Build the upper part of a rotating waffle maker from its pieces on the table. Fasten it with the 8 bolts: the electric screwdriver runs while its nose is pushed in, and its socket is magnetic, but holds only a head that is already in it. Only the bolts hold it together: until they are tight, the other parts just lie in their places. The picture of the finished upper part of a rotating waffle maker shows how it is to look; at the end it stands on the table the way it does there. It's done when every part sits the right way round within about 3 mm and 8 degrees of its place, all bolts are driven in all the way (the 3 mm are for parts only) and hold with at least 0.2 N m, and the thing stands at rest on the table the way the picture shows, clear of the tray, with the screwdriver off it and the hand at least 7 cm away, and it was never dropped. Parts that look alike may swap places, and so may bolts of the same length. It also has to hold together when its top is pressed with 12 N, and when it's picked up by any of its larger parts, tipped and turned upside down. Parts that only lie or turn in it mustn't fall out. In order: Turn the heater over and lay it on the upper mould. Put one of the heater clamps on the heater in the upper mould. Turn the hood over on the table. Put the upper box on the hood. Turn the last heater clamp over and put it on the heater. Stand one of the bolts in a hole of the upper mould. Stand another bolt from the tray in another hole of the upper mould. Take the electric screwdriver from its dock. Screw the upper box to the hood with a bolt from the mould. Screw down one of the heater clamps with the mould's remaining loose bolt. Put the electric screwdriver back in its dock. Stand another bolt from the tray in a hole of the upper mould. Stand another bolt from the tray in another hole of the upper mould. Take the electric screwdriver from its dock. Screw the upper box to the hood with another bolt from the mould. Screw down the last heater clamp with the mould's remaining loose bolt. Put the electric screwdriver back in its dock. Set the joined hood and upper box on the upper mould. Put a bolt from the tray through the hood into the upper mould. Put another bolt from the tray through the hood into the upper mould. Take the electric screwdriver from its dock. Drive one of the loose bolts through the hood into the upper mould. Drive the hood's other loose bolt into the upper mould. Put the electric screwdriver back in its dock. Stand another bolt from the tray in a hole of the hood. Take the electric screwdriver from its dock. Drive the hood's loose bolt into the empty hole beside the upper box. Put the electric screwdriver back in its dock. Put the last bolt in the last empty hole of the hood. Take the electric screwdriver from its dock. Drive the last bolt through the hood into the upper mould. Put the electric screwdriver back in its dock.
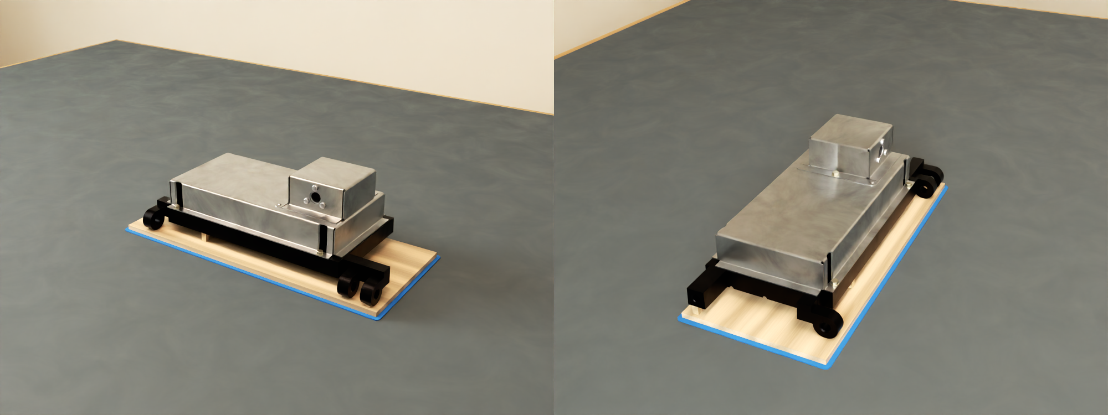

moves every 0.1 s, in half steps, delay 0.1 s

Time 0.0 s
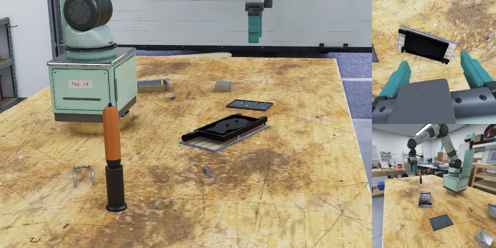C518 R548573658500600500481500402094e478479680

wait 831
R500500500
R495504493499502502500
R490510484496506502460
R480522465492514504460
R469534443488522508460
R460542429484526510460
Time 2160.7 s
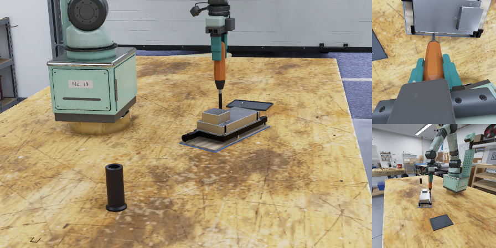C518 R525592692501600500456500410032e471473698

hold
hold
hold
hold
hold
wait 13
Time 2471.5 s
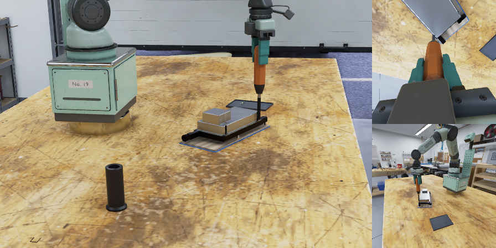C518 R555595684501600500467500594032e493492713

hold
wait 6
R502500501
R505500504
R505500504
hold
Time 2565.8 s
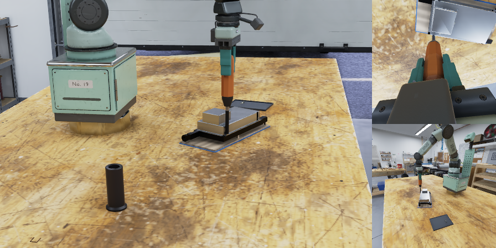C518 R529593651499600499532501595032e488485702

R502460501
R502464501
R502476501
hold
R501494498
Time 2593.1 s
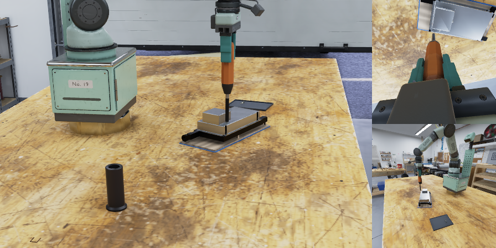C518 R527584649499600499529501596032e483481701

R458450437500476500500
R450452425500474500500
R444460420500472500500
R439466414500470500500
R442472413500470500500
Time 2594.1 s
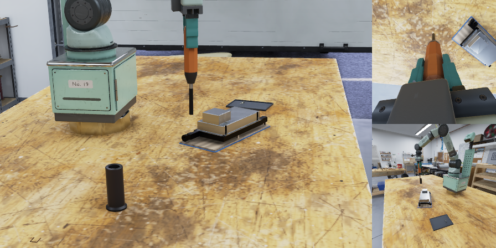C518 R498567606500600500478500598032e471476676

R437488412500472500500
R436490408500472500500
R435492405500472500500
R438494408500470500500
R438498408500470500500
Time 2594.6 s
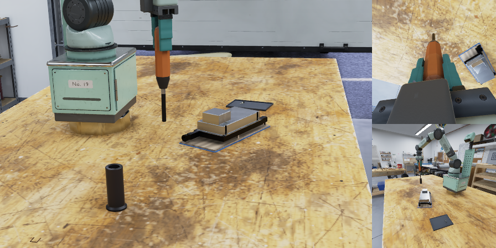C518 R481565582500600500454500589032e468481659

R438502408498472499500
R439506411498472499500
R439508414500472500500
R442512419500472500500
R445516421500474500500
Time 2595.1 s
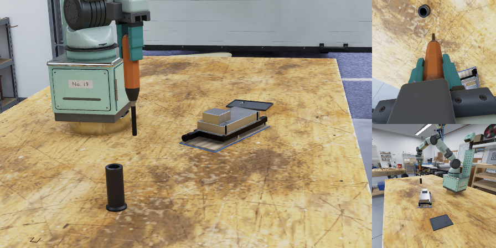C518 R467567562500600501435500576032e462491639

R458516437497478500500
R475516458497486500500
R488510480500494500500
R495504493
R498500499500500500500
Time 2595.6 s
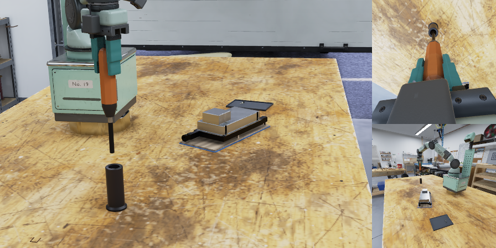C518 R458571550500600500425500566032e457498630

R500498500
hold
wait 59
R500500500
R500504500
R502512501
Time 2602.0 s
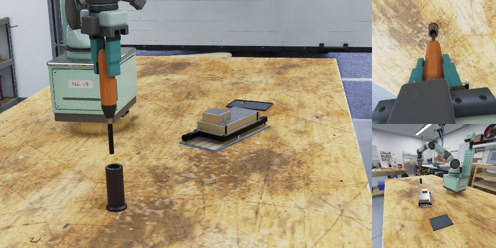C518 R458572550500600500425500566032e458498630

R503522503
R503534505
R500544503
R499550502
R500558500
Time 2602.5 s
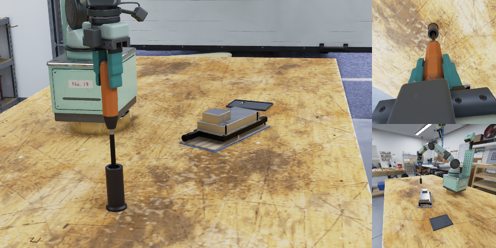C518 R459580551500600500425500566032e459500629

R501560498
R503556500
R502548501
R502532501
R500518500
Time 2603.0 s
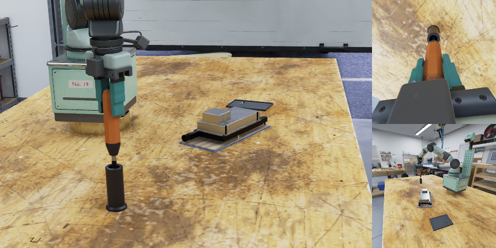C518 R459595551500600500425500566032e460505626

R500506500
hold
hold
R500498500
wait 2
R500500500
R500502500
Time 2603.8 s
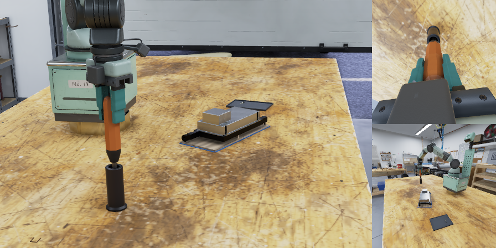C518 R459597551500600500425500566032e461506626

R500506500
R500508500
R500508500
R498508499
R498508499
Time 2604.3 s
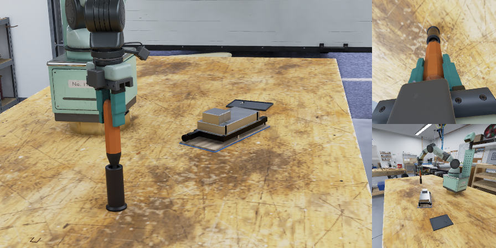C518 R459600551500600500425500566032e461507625

R500508500
R500508500
R500508500
R500508500
R500506500
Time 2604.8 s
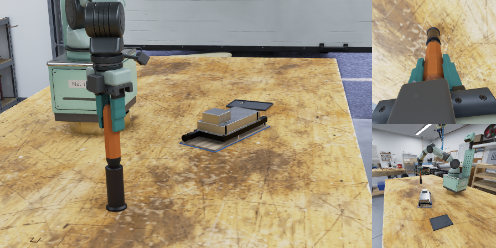C518 R459602550500600499425501566032e461508624

R499504502
R500498500
hold
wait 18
R500500503500500500524
hold
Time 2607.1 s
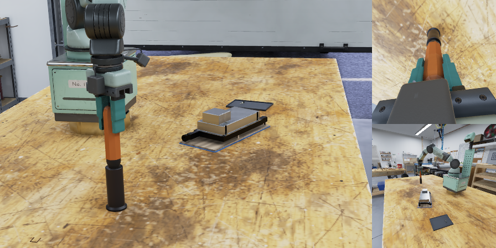C518 R459602550500600499425501566032e461508624

hold
R499500502503500500500
hold
R500500500
hold
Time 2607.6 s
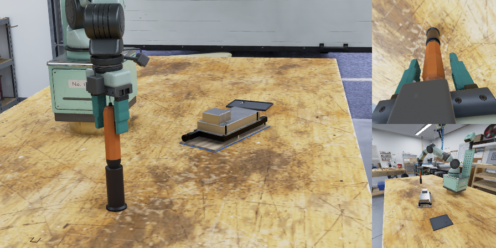C518 R459602551500600500425500566056e461508624

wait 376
R500498500
R500490500
R498480499
R500468497
R501458498
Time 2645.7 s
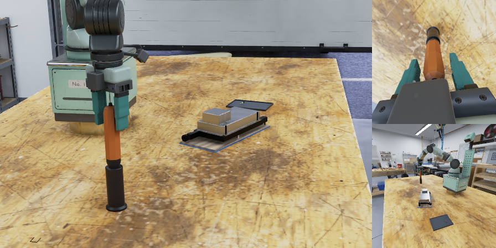C518 R459597550500600500425500566056e460507625

R500454500
R504452501
R511456506500496500500
R528458513500488500500
R548470524500478500500
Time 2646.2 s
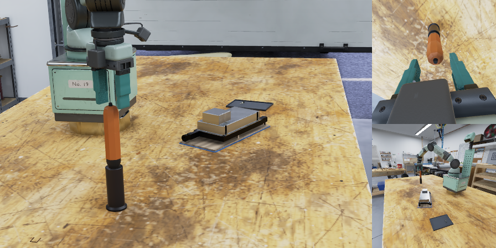C518 R462587552500600500422500563056e460501629

R569480533500468500460
R575486544500464500500
R578492554500462500500
R574494564500460500500
R568496569500460500500
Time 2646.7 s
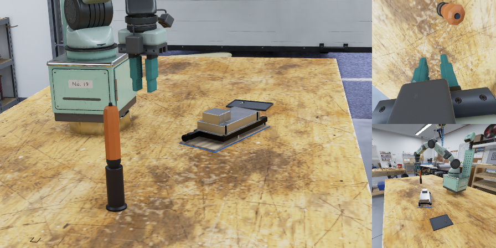C518 R481583564500600500406500535016e467495639

R566498577500460500500
R563502578500462500500
R563504581500460500500
R557504578502460501500
R558504581503460500500
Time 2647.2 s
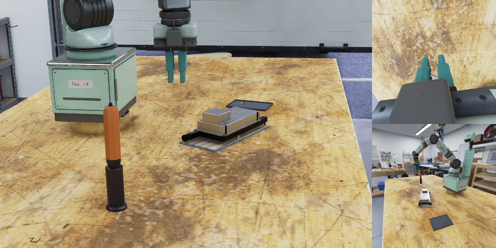C518 R498583584500600500400500499016e471487651

R555506579500462500500
R553508580500462500500
R552510582500460500500
R548508583501462498500
R547508585500462500500
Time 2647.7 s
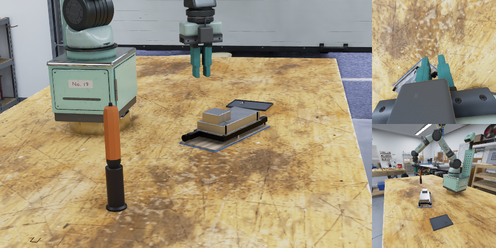C518 R513586607500600500408500461016e473482661

R548508586500460500500
R547512585502460501500
R547512585502460501500
R544514585500462500500
R543514590501460498500
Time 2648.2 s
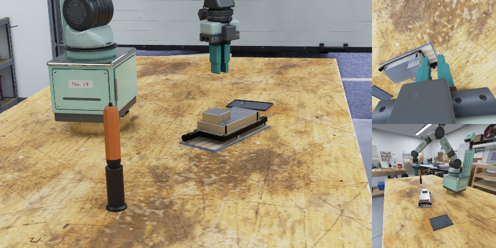C518 R524588627500600500425500434016e475480670

R537514593501460498500
R537514593500460500500
R537514590500462500500
R536516589500462500500
R533518592500460500500
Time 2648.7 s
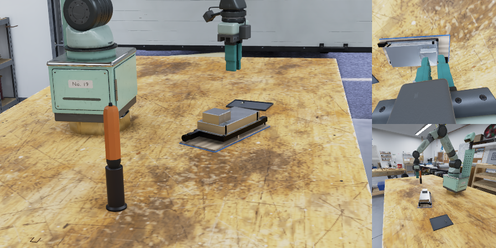C518 R535593654500600500457500410016e479480678

R532520591500460500500
R532522591500460500500
R528522588500462500500
R529522591501462498500
R529524591501460498500
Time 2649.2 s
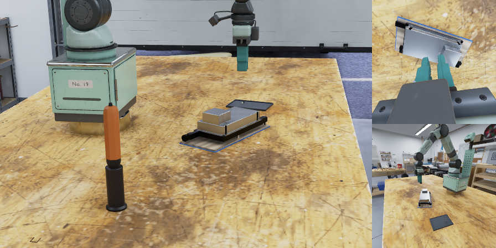C518 R542598675500600500488500401016e484483686

R527526590500460500500
R525528596500460500500
R522528596500462500500
R522526590500462500500
R520526589500460500500
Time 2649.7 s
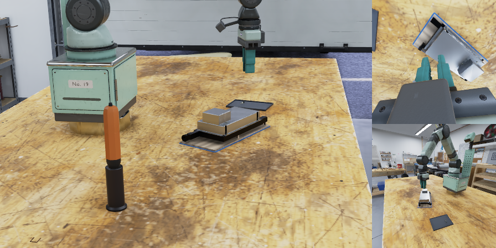C518 R549605699500600500523500403016e492489695

R517530589500460500500
R513534588500462500500
R510538591501460498500
R509540590501460498500
R507538586500462500500
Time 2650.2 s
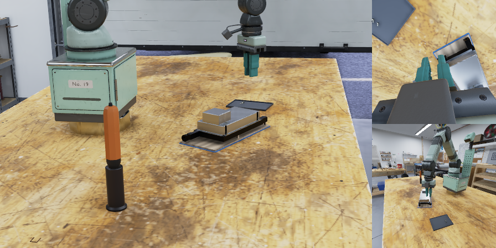C518 R553615725500600500559500420016e499497705

R505540585500462500500
R504546586500460500500
R501550584500462500500
R494552583501462498500
R488556581501460498500
